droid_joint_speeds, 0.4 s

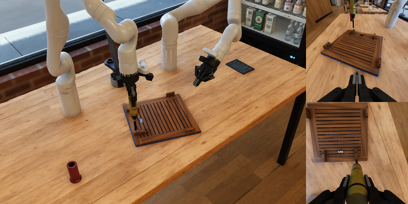R joints 15 17 -7 104 3 58 -137, 428 -190 977, 2 0 -100, 91 -41 1, 33. L joints -61 62 -62 120 3 34 99, 402 226 871, -1 -78 -63, -100 0 2, 2. Camera 1337 -752 1770, -64 47 -61, 62 79 -4

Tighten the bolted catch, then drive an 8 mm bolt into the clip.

[0.03, 0.04, 0.00, -0.01, 0.01, -0.02, -0.04, 0.73, 0.00, 0.00, 0.00, 0.00, 0.00, 0.00, 0.00, 1.00]
